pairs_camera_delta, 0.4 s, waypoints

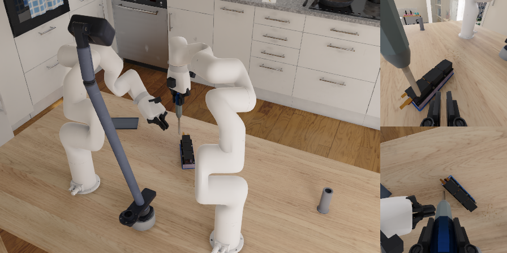R -51 -124 1786, -1 81 59, 76 38 -52, 29. L -124 -10 1868, 61 75 -27, -73 41 -55, 8. Camera 1240, 0 -80 -60

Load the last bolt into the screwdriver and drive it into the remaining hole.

R: position x=+5 y=+23 z=+27 rotation rx=+0.4 ry=+1.6 rz=+0.8 grip=-29 | L: position x=+0 y=+0 z=+0 rotation rx=-0.2 ry=-0.2 rz=-0.2 grip=+1
